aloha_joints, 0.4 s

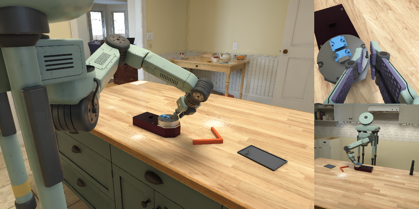R joints -39 112 109 111 111 100 -135, 759 67 857, 33 69 -65, 90 -43 0, 12. Torso joints 618. Base. Camera 0 -513 1222, 69 65 -32, 69 -73 -1
[-0.675, 1.950, 1.904, 1.942, 1.940, 1.750, -2.363, 0.10, 0.618, 0.000, 0.000, 0.000]

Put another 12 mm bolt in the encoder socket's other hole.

[-0.509, 1.933, 2.086, 1.941, 2.084, 1.920, -2.508, 0.10, 0.618, 0.000, 0.000, 0.000]
